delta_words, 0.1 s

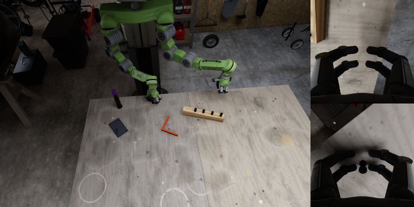R -97 1280 950, -1 100 0, 89 1 -46, 26, tips 18 -21 131, 18 21 131, -18 21 131, -18 -21 131. L 430 1148 932, 0 100 1, -5 -1 100, 16, tips 18 16 131, 18 -16 131, -18 -16 131, -18 16 131. Base. Camera 1286, -5 81 58, 100 7 0

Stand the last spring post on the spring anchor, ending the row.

R down 3 near 1 tipaway 0 open 1t500500500i500500500m500500500r500499500 L right 0 close 1t500500500i500500500m500500500r500500500 B500500500
